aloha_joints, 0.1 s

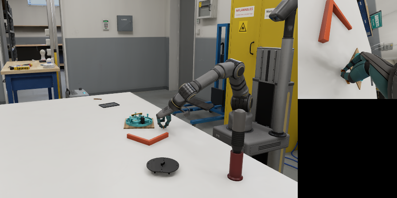R joints -34 32 -24 82 -31 54 44, 572 37 16, -17 -35 -92, 93 -37 -3, 0, tips 13 31 103, 14 46 105, 5 38 54. Torso joints 310. Base. Camera 1134 1141 448, -39 -89 -23, -91 41 -1
[-0.593, 0.555, -0.422, 1.431, -0.535, 0.936, 0.771, 0.00, 0.013, 0.031, 0.103, 0.014, 0.046, 0.105, 0.005, 0.038, 0.054, 0.310, 0.000, 0.000, 0.000]

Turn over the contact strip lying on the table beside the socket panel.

[-0.507, 0.417, -0.380, 1.502, -0.402, 0.832, 0.713, 0.00, 0.013, 0.034, 0.102, 0.015, 0.043, 0.104, 0.005, 0.038, 0.054, 0.310, 0.000, 0.000, 0.000]
